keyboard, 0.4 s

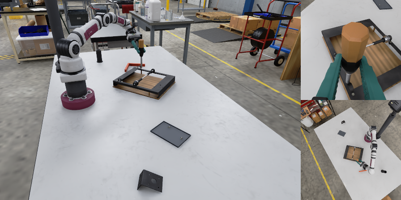R -54 404 1278, 45 56 -70, -84 0 -54, 30. Camera 575, 1 52 86, 100 -1 0

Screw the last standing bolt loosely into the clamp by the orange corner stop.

> f2 x29
